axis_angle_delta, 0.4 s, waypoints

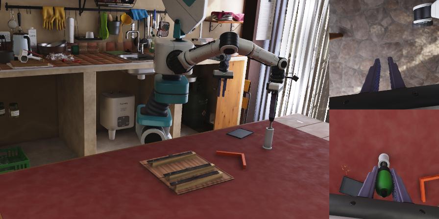R 528 -359 185, 1 -1 -100, -52 -85 0, 30. L 410 280 112, 0 0 -100, -100 -1 0, 20. Base. Camera -146 -2024 702, 7 95 -29, 100 -6 5

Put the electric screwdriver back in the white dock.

right position: 0.1 0.0 -4.0; rotation: -0.06 -0.98 -0.18 0.1; gripper: 2.0
left position: 0.0 0.0 0.0
base: 0.0 0.0 0.0
